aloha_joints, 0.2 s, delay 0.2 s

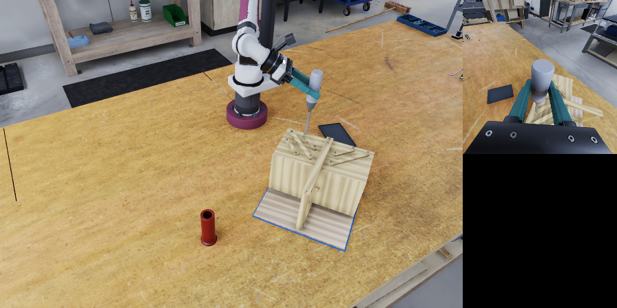R joints 36 2 122 43 83 38, 371 -11 333, 56 66 -50, 76 -66 -1, 33. Camera 1007 -669 880, -64 38 -67, 50 86 1
[0.629, 0.038, 2.132, 0.742, 1.448, 0.659, 0.41]

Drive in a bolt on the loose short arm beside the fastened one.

[0.628, 0.043, 2.139, 0.748, 1.441, 0.652, 0.00]
